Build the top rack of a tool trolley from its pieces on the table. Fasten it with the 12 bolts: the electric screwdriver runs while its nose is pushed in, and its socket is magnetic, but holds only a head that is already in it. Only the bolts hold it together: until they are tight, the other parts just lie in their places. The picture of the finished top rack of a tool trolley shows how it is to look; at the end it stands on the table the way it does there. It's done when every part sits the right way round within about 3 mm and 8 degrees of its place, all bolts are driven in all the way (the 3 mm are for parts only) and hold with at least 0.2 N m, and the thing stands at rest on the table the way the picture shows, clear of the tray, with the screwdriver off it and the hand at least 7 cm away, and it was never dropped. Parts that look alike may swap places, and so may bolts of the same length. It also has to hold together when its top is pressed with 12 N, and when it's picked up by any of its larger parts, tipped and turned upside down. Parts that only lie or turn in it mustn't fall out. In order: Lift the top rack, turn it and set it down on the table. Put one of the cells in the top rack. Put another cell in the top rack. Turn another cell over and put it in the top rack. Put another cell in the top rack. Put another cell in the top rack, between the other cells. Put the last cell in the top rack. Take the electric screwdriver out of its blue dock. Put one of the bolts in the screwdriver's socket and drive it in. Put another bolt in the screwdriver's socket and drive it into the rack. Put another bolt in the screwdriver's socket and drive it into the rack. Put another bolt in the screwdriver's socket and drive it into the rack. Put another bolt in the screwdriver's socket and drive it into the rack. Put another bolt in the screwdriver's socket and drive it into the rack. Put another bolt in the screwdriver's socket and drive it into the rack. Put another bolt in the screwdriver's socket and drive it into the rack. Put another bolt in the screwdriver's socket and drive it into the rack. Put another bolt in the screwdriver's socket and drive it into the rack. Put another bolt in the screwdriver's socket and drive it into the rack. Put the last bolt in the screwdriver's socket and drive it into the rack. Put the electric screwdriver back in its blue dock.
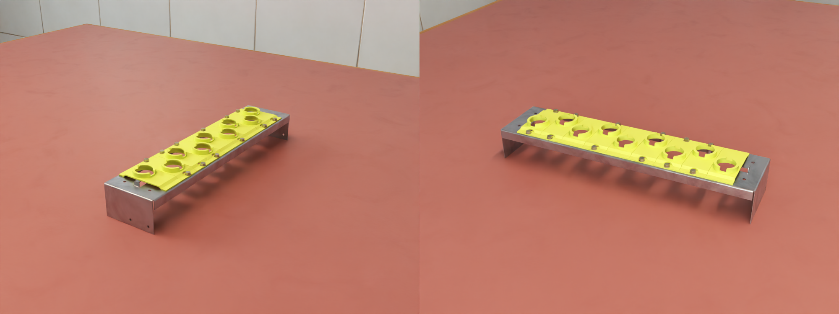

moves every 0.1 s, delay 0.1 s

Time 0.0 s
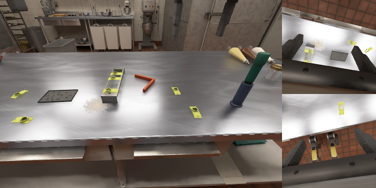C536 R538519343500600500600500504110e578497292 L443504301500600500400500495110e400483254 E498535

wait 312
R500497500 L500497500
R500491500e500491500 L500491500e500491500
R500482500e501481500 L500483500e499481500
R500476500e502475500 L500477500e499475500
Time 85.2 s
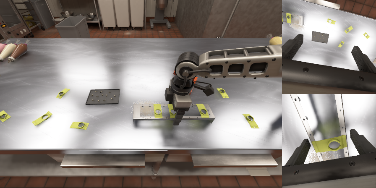C545 R530604325500600500501500400091e593529295 L444500305500600501400500500110e399479259 E500545

hold
R500496500
R501490500500500500496
R503484500
R506481500500500500494
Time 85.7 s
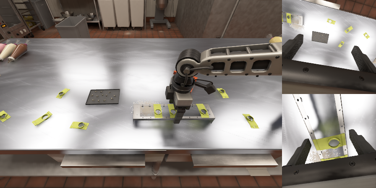C545 R530601325500600500501500400087e593528295 L444500305500600501400500500110e399479259 E500545

R515482500e512488490
R526485499500501500494
R537491499
R545497499499501500493
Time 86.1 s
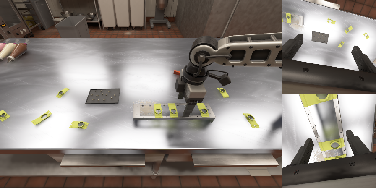C545 R539593325500600501500501400075e599523290 L444499305500600500400500500110e399479259 E500545

R550501498
R551501498500501500494
R551501499e524502469
R551501499500501499494
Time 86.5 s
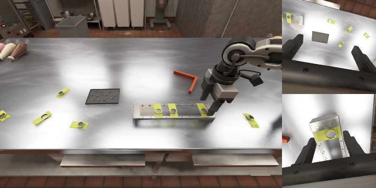C545 R564593324500600500499500400062e615525274 L444499305500600501400500500110e399479259 E500545

R551501499
R552501498500501500494
R551502498500501500500
R550502498e510502477
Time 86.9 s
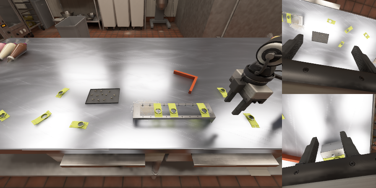C545 R587593323500600500497500400050e622527261 L444498305500600501400500500110e399479259 E500545

R548504498500501499500
R543507499
R533509499
R522509499500501500503
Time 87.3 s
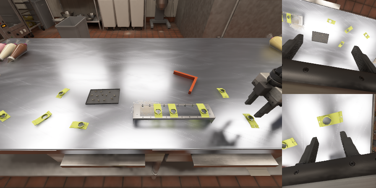C545 R604596323500600500496500400050e624529255 L444499305500600501400500500110e399479260 E500545

R512509500
R504508500500500499495
R501505500
R500501500500500500500
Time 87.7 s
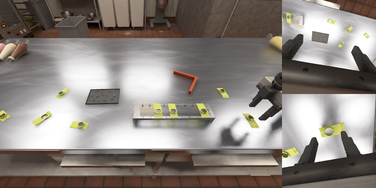C545 R609600322501600500496500400048e625530254 L444499305500600501400500500110e399479259 E500545

hold
hold
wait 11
R500501500500500500495
R499504500
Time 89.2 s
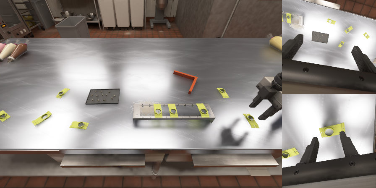C545 R609600322500600500496500400048e625530254 L444499305500600501400500500110e399479259 E500545

R499507500500500500495
R500511500
R500514500
R499514500
